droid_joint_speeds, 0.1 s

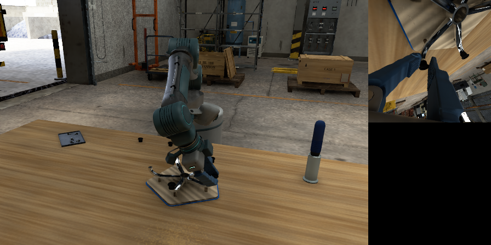R joints -14 62 52 26 91 -87, 629 258 830, -48 33 -81, -88 -17 45, 20. Torso joints 73. Base. Camera 1384 407 1265, -90 -28 -34, -31 95 1

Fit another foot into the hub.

[0.00, 0.05, -0.06, 0.00, 0.01, 0.00, 1.00, 0.000, 0.000, 0.000, 0.00]
